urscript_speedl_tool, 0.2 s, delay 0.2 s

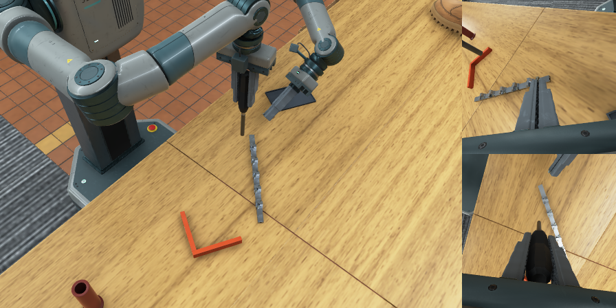R 36 753 758, -1 100 0, 90 1 -44, 28. L 120 944 879, -66 60 -44, -14 47 87, 2. Base. Camera 1020, 0 79 61, 100 0 0

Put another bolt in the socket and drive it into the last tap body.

speedl(in_tool([0.000, 0.000, 0.000, 0.00, 0.00, 0.00]), a=5) # right
rq_move(216) # right
speedl(in_tool([0.048, -0.088, 0.111, 0.18, 0.64, -0.83]), a=5) # left
rq_move(255) # left
set_base([0.000, 0.000, 0.00])
